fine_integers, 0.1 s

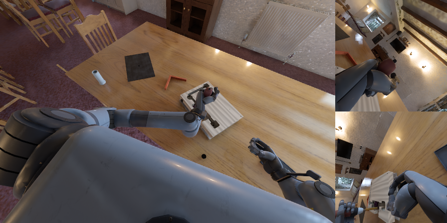R 360 -285 121, 35 94 1, 77 -29 -56, 0, tips 18 39 107, 24 50 109, 6 43 72, -13 41 64. L 504 -80 213, 66 -75 3, -75 -66 -3, 0, tips 39 -59 105, 24 -37 71, 6 -35 70, -12 -32 64. Base. Head 21 62. Camera 110 23 648, 44 17 -88, 36 -93 0
35985,-28545,12078,-15843,-4991,-10348,0,1761,3917,10743,2419,5003,10869,560,4346,7238,-1319,4064,6420,50351,-7975,21259,16884,-7899,17638,0,3856,-5865,10489,2402,-3654,7074,560,-3542,6997,-1236,-3151,6439,0,0,0,3657,10858

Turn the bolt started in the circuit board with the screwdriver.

36001,-28549,12072,-15840,-4990,-10350,0,1784,3964,10721,2423,4961,10844,560,4346,7181,-1321,4063,6429,50983,-7441,21351,17754,-6925,18504,0,3738,-6232,10249,2302,-4456,5580,760,-4545,5718,-1137,-4359,5448,2,3,0,3657,10858
